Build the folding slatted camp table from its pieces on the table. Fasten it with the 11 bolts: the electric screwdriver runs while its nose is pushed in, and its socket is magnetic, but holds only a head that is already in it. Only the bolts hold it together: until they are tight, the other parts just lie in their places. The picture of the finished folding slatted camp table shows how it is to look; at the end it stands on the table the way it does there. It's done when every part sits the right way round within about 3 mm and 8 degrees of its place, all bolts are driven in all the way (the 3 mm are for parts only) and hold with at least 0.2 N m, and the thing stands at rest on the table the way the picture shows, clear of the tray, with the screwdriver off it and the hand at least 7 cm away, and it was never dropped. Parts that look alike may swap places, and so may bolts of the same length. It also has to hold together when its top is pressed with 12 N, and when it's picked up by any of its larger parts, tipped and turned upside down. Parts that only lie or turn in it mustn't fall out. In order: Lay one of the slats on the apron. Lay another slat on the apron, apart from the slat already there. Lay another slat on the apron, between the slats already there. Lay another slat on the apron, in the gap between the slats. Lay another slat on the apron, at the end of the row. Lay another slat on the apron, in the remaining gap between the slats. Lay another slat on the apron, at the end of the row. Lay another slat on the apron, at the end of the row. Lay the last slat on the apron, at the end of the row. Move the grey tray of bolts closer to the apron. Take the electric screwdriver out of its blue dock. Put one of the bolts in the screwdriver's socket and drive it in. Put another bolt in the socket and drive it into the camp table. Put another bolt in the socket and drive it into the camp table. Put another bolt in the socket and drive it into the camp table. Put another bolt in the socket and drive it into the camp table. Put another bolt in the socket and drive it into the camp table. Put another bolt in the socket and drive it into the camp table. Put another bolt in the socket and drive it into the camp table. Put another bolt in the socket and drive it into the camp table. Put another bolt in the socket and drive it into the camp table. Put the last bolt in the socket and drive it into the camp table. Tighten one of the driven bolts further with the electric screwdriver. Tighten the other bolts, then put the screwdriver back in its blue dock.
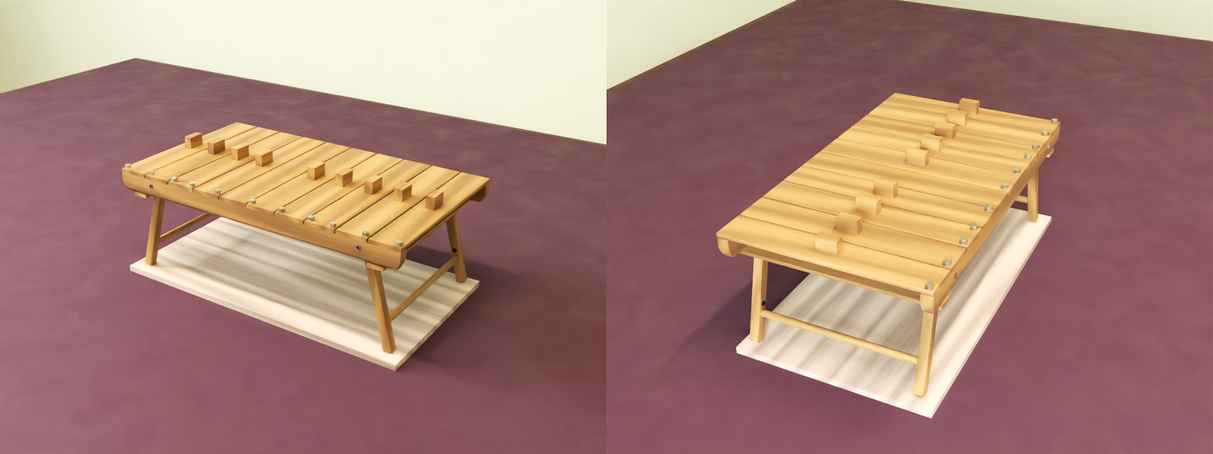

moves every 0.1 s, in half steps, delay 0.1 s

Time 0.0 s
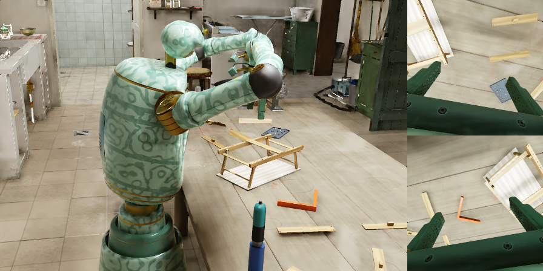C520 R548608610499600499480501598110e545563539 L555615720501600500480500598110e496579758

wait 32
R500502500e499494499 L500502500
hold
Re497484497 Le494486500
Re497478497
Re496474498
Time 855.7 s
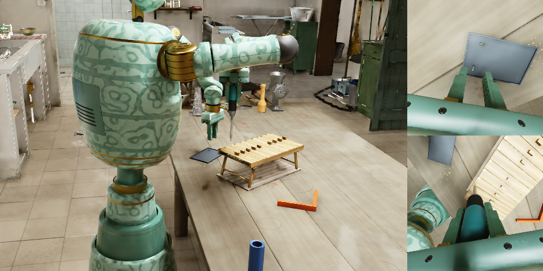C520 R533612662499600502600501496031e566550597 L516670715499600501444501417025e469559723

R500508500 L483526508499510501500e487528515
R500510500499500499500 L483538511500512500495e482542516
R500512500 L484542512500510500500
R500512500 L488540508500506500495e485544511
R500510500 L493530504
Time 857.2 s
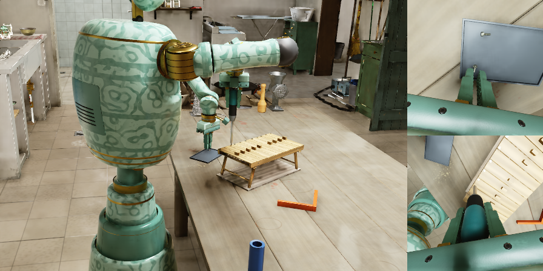C520 R533617662500600501600500496031e566552598 L511683718499600501436500423008e464573728

hold
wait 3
R497498500
R496500501
R497500503
R497500503
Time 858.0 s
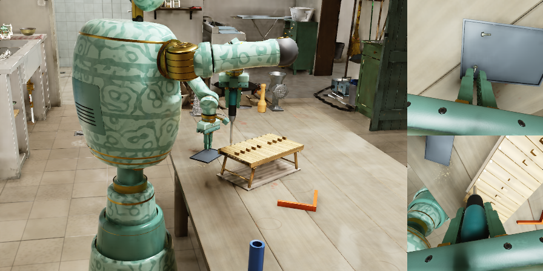C520 R533617663500600501600500496031e566553598 L511683718499600501436500423008e464573728

R497500500
R497500497
R500500497
R500502497
R501502499
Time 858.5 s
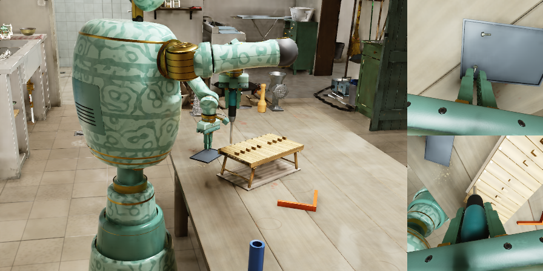C520 R533618663500600502600500496031e566553599 L511683718499600501436500423008e464573728

R500500500
R499500501
R499500501
R499500501
R497500500
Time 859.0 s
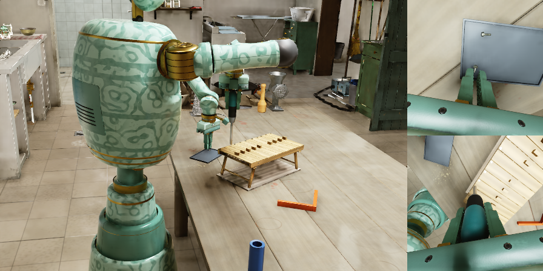C520 R533619663500600501600500496031e566554599 L511683718499600501436500423008e464573728

hold
R499502499
hold
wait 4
Re501514499
hold
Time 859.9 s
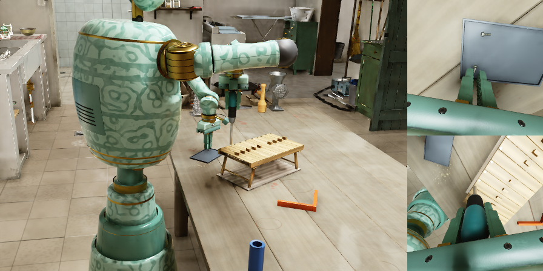C520 R533619663500600501600500496031e566554599 L511683718499600501436500423008e464573728

hold
hold
hold
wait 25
R499506499
R499508499
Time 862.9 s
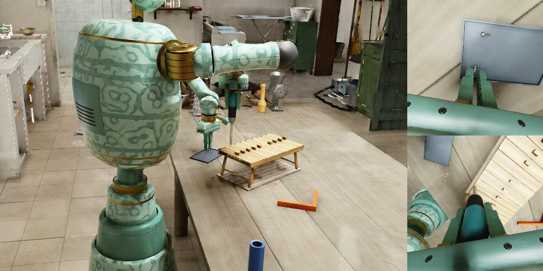C520 R533619663500600501600500496031e566555599 L511683718499600501436500423008e464573728

R499508499
R499508499
hold
hold
R500506500
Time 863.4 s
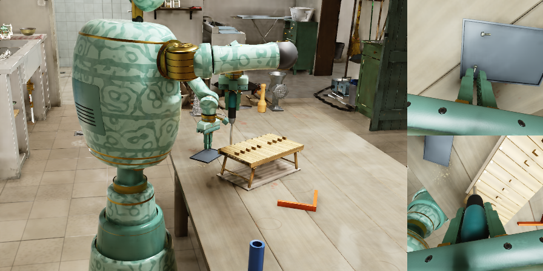C520 R533620663500600501600500496031e566555599 L511683718499600501436500423008e464573728

hold
hold
R499506499
hold
hold
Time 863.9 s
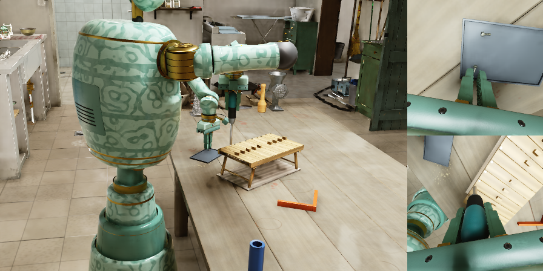C520 R533620663500600501600500496031e566555599 L511683718499600501436500423008e464573728

R499508499
L499500501
L498504504e493508504
L500508503
L501510501e491518503
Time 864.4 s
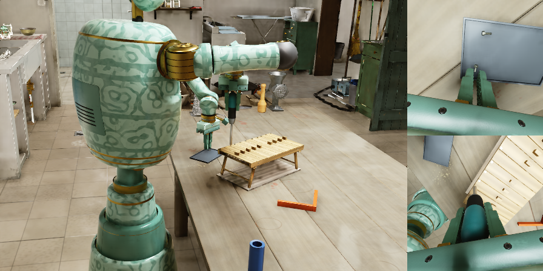C520 R533620663500600501600500496031e566556599 L511684719499600501436500423008e463574729

R500508500 L500510500
L499510501
Le494512503
hold
L500502500
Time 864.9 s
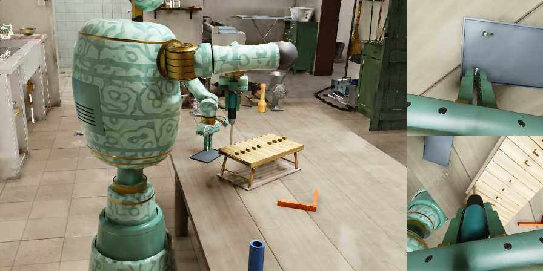C520 R533620663500600501600500496031e566556599 L511686719499600501436500423008e462578729

R499508499
hold
hold
hold
L500502500500500500497
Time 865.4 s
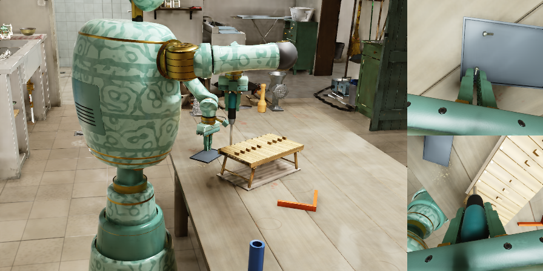C520 R532621663501600501600499496031e566556599 L511686719499600501436500423008e461578729

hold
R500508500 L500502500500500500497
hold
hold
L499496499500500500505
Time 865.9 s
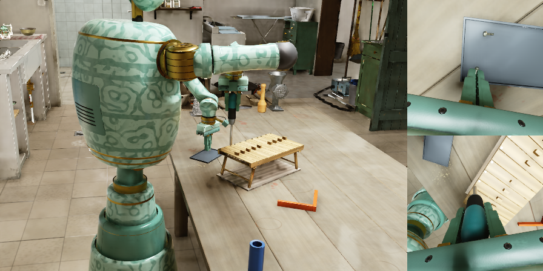C520 R533621663501600501600500496031e566556599 L511686719499600501436500423002e461578729

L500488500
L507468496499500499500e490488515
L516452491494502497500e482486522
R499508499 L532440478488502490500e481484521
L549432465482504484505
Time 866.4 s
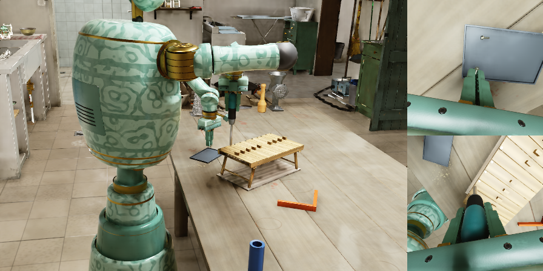C520 R533621663500600501600500496031e566556599 L514678717501600498436499423003e459576732

L561434451478504479500
L567442443475506477500
L573448437473506474500
L576454435470506471500
L576458432470506471500
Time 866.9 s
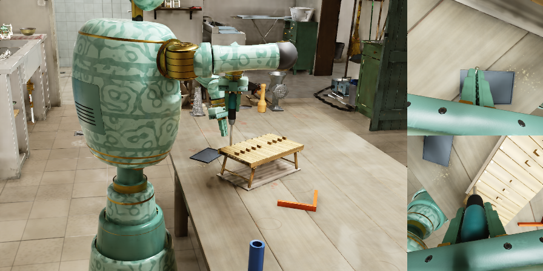C520 R533621663500600501600500496031e566556599 L532662703521595477432497427002e458573734

L577460430470506471500
L579464429470504468500
R500508500 L579472432471504469500
L571486439474504472500
L563500447478502474500
